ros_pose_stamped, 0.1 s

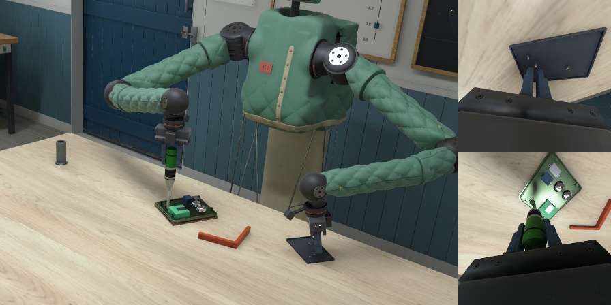R 709 -43 191, 1 0 -100, -46 89 -1, 36. L 605 479 30, -11 17 -98, -85 -53 0, 7. Base. Camera 2083 1067 898, -79 -51 -35, -57 82 9
right_pose: {position: {x: 0.7091, y: -0.0434, z: 0.1911}, orientation: {x: -0.236, y: 0.972, z: -0.002, w: 0.004}}
right_gripper: {position: 0.0362}
left_pose: {position: {x: 0.6054, y: 0.4789, z: 0.0298}, orientation: {x: -0.870, y: 0.482, z: 0.090, w: 0.050}}
left_gripper: {position: 0.0074}
base: {forward: 0.0000, left: 0.0000, turn_left: 0.000}

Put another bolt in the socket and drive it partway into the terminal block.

right_pose: {position: {x: 0.7074, y: -0.0425, z: 0.1907}, orientation: {x: -0.237, y: 0.972, z: 0.000, w: 0.005}}
right_gripper: {position: 0.0261}
left_pose: {position: {x: 0.6054, y: 0.4788, z: 0.0299}, orientation: {x: -0.870, y: 0.482, z: 0.090, w: 0.050}}
left_gripper: {position: 0.0084}
base: {forward: 0.0000, left: -0.0001, turn_left: 0.000}
